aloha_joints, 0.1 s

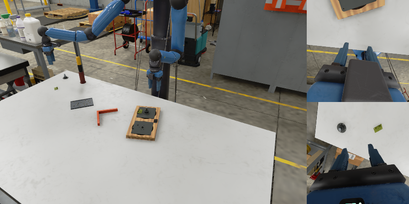R joints 46 40 63 0 -103 6, 486 -631 183, 0 0 -100, 79 62 0, 56. L joints -3 -11 123 0 -111 0, 361 200 124, 2 0 -100, -6 -100 0, 52. Torso joints 718. Base. Camera 1395 768 791, -73 -41 -55, -49 87 1
[-0.057, -0.188, 2.153, -0.001, -1.942, -0.005, 0.55, 0.797, 0.705, 1.097, 0.002, -1.801, 0.108, 0.59, 0.718, 0.000, 0.000, 0.000]

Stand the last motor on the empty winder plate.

[-0.056, -0.188, 2.153, -0.001, -1.942, -0.006, 0.55, 0.799, 0.700, 1.103, 0.002, -1.801, 0.106, 0.59, 0.718, 0.000, 0.000, 0.000]
